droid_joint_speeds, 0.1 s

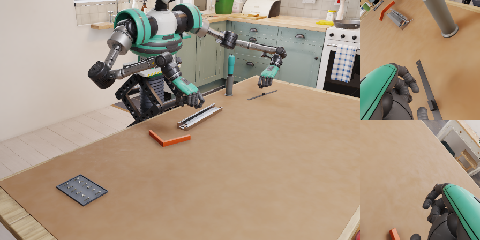R joints 24 53 -6 109 58 -75 2, 521 -321 140, -1 0 -100, 95 31 -1, 29, tips 16 16 107, 16 77 108, 6 44 74, -10 40 66, -22 39 59. L joints 48 55 -36 64 99 -93 -100, 484 393 40, 0 0 -100, 11 99 0, 15, tips 17 -26 106, 17 -68 107, 7 -44 73, -10 -40 65, -21 -39 59. Torso joints 233. Base. Camera 1334 -1307 658, -60 69 -41, 75 66 1

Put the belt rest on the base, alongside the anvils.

[0.00, 0.00, 0.01, 0.04, -0.10, -0.02, 0.14, 0.70, 0.000, 0.000, 0.000, 0.000, 0.000, 0.000, 0.000, 0.000, 0.000, 0.000, 0.000, 0.000, 0.000, 0.000, 0.000, -0.02, -0.05, -0.02, -0.09, -0.05, 0.01, -0.11, 0.83, 0.000, 0.000, 0.000, 0.000, 0.000, 0.000, 0.000, 0.000, 0.000, 0.000, 0.000, 0.000, 0.000, 0.000, 0.000, 0.000, 0.000, 0.000, 0.00]
